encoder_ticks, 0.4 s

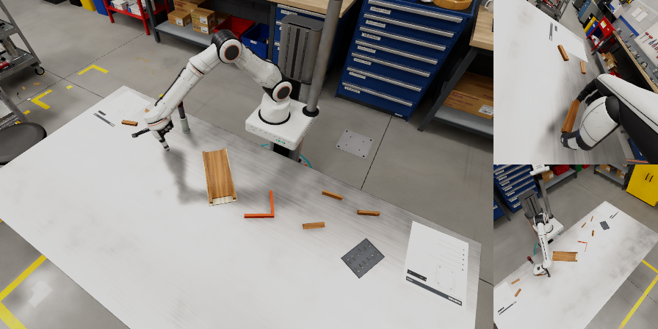R joints 33 38 93 -63 75 93, 476 -423 814, -8 6 -99, -56 -83 0, 58, tips 21 13 176, 21 120 178, 9 64 89, -14 61 79, -31 60 72. Torso joints 467. Base. Camera 1092 464 1847, -53 -33 -78, -52 85 0
2418,2478,3102,1330,2904,3101,58,21,13,176,21,120,178,9,64,89,-14,61,79,-31,60,72,467,0,0,2048

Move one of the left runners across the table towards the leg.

2411,2555,2926,1323,3021,3016,43,22,30,175,22,104,177,9,64,89,-14,61,79,-30,59,72,467,0,0,2048
